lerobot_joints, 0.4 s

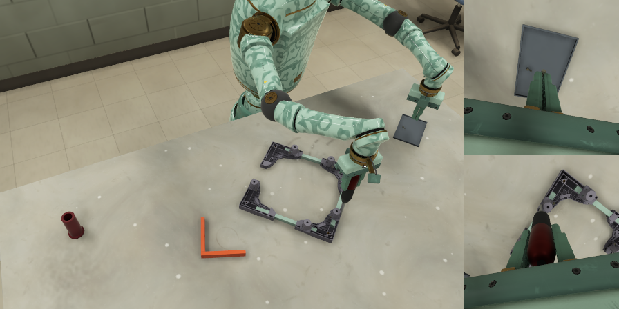R joints 89 45 -52 55 117 -137 -95, 611 -456 178, -1 1 -100, -50 -87 0, 32. L joints 89 8 -78 53 109 -109 -3, 633 79 66, 0 0 -100, 99 15 0, 2. Torso joints 234. Base. Camera 774 -1204 1086, -41 51 -75, 78 63 0
{"right_j1.pos": 89.1, "right_j2.pos": 45.0, "right_j3.pos": -51.6, "right_j4.pos": 55.3, "right_j5.pos": 117.2, "right_j6.pos": -137.1, "right_j7.pos": -94.7, "right_grip.pos": 29, "left_j1.pos": 89.2, "left_j2.pos": 8.0, "left_j3.pos": -78.1, "left_j4.pos": 52.6, "left_j5.pos": 108.6, "left_j6.pos": -108.9, "left_j7.pos": -3.0, "left_grip.pos": 1, "t1.pos": 233.7, "forward.pos": 0.0, "left.pos": 0.0, "turn_left.pos": 0.0}

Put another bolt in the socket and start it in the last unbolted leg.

{"right_j1.pos": 89.4, "right_j2.pos": 44.5, "right_j3.pos": -55.5, "right_j4.pos": 61.0, "right_j5.pos": 116.4, "right_j6.pos": -139.2, "right_j7.pos": -87.8, "right_grip.pos": 0, "left_j1.pos": 88.3, "left_j2.pos": 13.4, "left_j3.pos": -77.4, "left_j4.pos": 61.6, "left_j5.pos": 110.0, "left_j6.pos": -103.4, "left_j7.pos": 20.9, "left_grip.pos": 0, "t1.pos": 233.6, "forward.pos": 0.0, "left.pos": 0.0, "turn_left.pos": 0.0}
